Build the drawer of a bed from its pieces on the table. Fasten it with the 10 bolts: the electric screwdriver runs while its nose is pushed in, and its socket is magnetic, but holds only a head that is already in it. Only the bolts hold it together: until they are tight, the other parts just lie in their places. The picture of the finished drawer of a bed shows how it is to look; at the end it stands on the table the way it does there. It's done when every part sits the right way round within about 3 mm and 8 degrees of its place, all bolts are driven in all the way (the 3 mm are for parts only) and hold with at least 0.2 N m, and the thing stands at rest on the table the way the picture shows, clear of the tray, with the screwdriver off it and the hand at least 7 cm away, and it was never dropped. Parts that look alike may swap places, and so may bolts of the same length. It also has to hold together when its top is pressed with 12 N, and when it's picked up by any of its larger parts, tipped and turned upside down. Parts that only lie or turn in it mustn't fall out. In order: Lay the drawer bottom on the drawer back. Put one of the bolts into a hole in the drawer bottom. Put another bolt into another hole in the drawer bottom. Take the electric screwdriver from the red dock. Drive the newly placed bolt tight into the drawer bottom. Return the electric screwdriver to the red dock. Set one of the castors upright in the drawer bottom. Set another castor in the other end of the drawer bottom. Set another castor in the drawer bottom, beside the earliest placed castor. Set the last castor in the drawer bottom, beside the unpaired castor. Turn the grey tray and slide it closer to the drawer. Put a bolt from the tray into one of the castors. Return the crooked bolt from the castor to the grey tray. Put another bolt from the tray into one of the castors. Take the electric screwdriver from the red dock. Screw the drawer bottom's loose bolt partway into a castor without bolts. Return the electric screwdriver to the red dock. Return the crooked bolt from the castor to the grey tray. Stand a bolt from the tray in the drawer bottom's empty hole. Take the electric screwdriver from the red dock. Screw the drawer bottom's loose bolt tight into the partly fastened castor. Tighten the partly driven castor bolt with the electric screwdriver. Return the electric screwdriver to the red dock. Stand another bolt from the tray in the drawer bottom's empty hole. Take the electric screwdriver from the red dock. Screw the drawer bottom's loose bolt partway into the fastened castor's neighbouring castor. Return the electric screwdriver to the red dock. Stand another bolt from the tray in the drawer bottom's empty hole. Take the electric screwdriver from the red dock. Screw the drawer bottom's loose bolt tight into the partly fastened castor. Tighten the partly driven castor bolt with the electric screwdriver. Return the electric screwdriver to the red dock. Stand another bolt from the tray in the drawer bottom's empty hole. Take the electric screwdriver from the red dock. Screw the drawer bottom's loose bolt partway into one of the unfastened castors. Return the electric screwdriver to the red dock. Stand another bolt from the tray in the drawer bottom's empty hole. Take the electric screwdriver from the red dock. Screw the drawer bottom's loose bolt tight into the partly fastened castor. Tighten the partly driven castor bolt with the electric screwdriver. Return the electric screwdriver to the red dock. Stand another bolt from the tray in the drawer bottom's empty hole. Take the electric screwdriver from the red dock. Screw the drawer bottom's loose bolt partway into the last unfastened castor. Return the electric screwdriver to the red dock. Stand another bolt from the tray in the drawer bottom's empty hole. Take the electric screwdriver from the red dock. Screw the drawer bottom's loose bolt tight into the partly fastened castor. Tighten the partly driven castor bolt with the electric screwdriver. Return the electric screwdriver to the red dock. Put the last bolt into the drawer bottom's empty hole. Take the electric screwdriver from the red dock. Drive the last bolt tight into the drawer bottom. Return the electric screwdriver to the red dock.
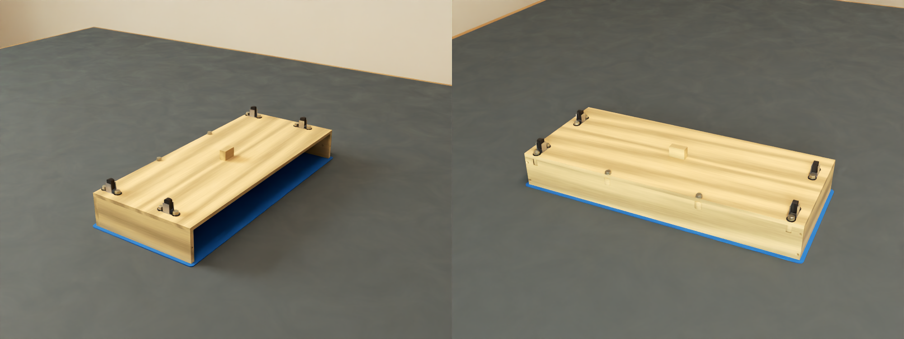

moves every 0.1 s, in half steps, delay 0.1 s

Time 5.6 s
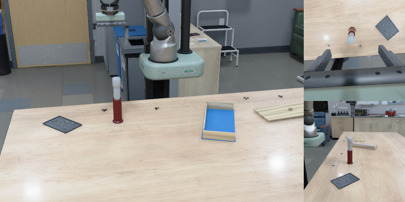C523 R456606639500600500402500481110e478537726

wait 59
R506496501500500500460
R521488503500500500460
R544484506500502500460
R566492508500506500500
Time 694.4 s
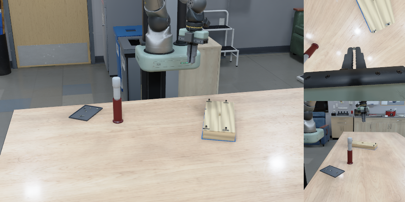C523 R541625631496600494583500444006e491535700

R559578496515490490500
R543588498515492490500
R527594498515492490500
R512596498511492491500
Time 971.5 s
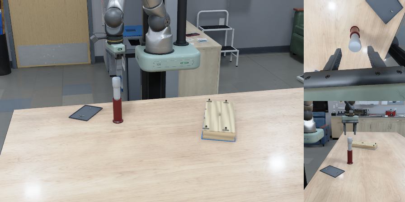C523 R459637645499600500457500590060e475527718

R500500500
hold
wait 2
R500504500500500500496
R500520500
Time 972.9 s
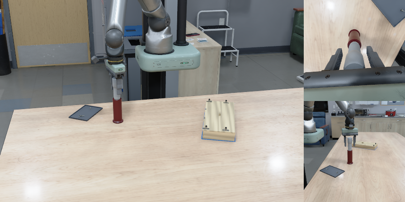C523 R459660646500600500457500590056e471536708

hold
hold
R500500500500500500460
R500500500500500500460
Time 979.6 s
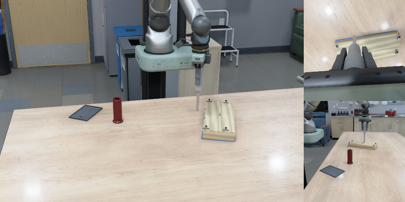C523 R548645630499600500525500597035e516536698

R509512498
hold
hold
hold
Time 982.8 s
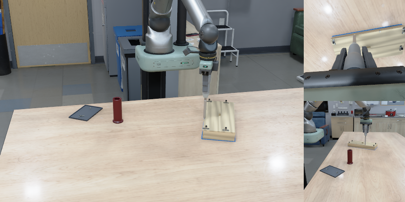C523 R552650629500600500523500597035e518539695

R500502500500450500500e482506491
R502502499500450500500
R502502499501450502500
R504500502500448500500
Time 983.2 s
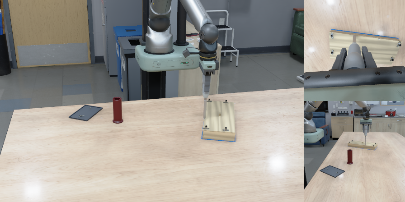C523 R553650629499600500486500599035e515540693

R503500503500448500500
R500500503500450500500
R496500501500450500500e475508492
R494500499500450500500
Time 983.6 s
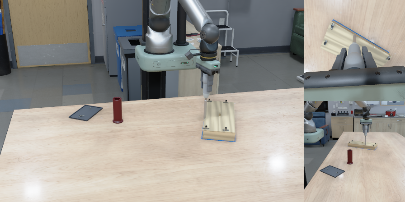C523 R553650629499600499449500586035e511541692

R499500496500448500500
R503500495501450502500
R505498496501450502500
R503498500498450501500
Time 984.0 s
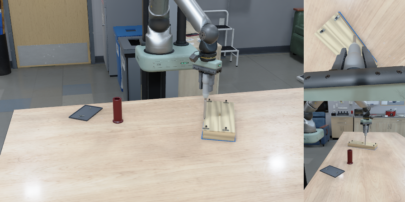C523 R553650629500600500420500560035e508543690

R501498502497450500500
R498500501499452498500
R498500501500470500500
R500502500
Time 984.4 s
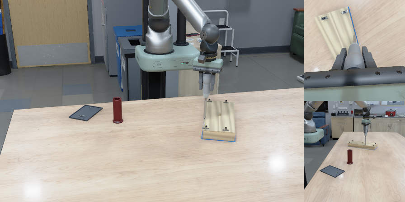C523 R553650629500600499404500527035e505544690

R500502500500500500500
hold
R500502500
hold
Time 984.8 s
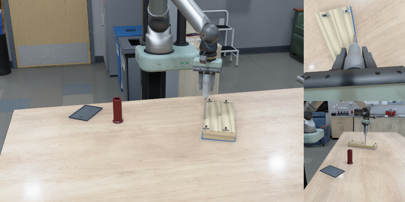C523 R553650629500600499403500526035e505544690

hold
hold
hold
R500502500500492500500
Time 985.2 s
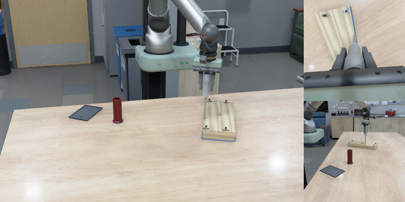C523 R553650629500600499403500526035e505544690

R502500499500472500500e486508493
R502500499500456500500
R502500499500450500500
R501500502500448500500
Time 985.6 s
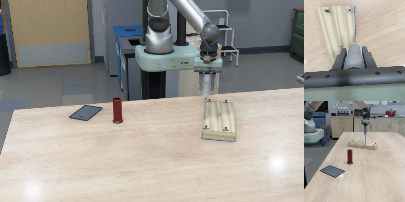C523 R553650629500600499400500507035e503545689

R501500504500448500500
R499500506500450500500
R498500501502450499500e478512492
R497498497502450499500
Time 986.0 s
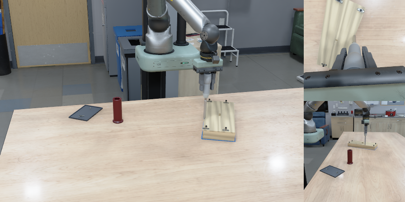C523 R553651629500600499405500468035e500546688

R498498494502450499500
R502498496501450502500
R507500499500450503500
R505498503498450501500e486512493
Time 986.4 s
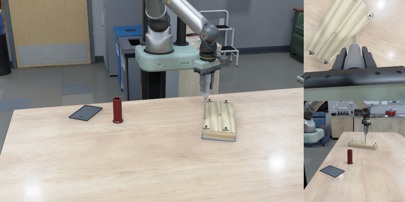C523 R553651629501600501428501431035e497550685

R502496506499450498500
R499498506500450497500
R500500503500448497500
R500500500502458499500
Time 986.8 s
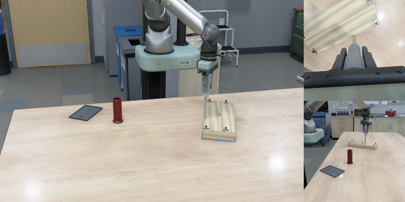C523 R554650629501600500460500408035e493552684

R499500498502478499500
R500500500
hold
hold
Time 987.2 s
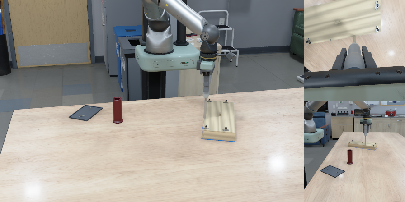C523 R553651629501600500474500403035e492553684

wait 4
R500498500500498500500
R501498502500478500500
R501498502500450500500
R501498502502432499500e480522491
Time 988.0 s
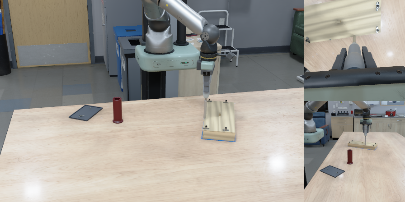C523 R553651629501600500486500401035e491554683

R501498502502430499500
R498498501502438499500
R498496501500450500500
R498496501500464500500
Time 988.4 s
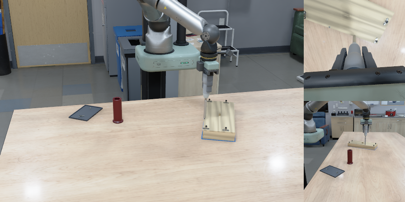C523 R553650629501600501535501406035e488558682

R500494500502476499500
R500492500500486500500
R500490500500494500500
R501488502e496502501
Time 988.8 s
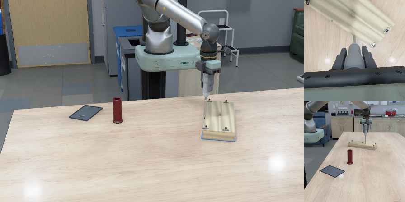C523 R553649629500600501550500413035e487558682

R501486502
R505488503
R509488505
R509490505
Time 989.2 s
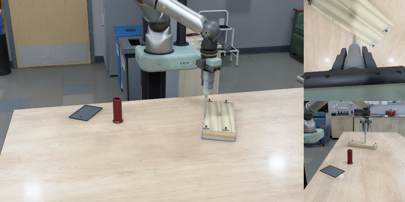C523 R554647630501600501550501413035e487558682

R509492505
hold
R503498500
R500498500
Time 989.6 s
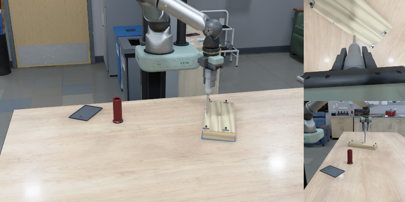C523 R556646631501600501550500413035e488557682

hold
hold
hold
hold
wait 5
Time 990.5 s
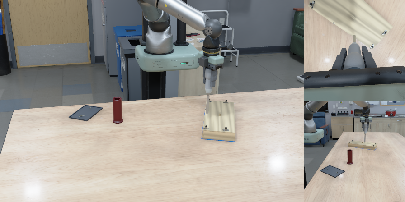C523 R556646631501600501550501413035e488557682

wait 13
R500496500
R501488507500506500500
R501480514500514500500
R502480519501522502500
R503486516501530502500
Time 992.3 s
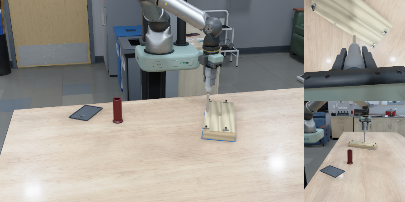C523 R556644632501600501545501411035e488555684

R504492517501534502500
R502492519501534502500
R504494520503536500500e502486509
R504496520503536500500
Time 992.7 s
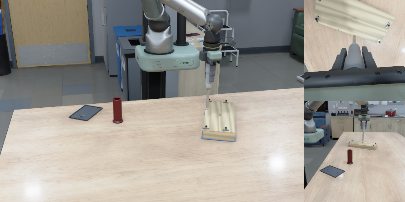C523 R557642637500600502519502402035e490550687

R502496519502536499500
R504496520502536499500
R502496522503536500500
R504496520501536502500
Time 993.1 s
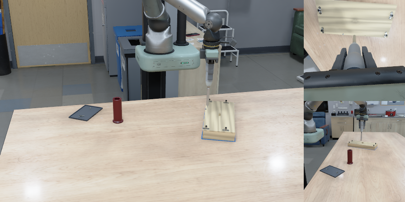C523 R557641641501600503491504400035e491546690

R501498520501536502500
R499498521502536499500
R499498521502536499500e499484514
R499498521502536499500
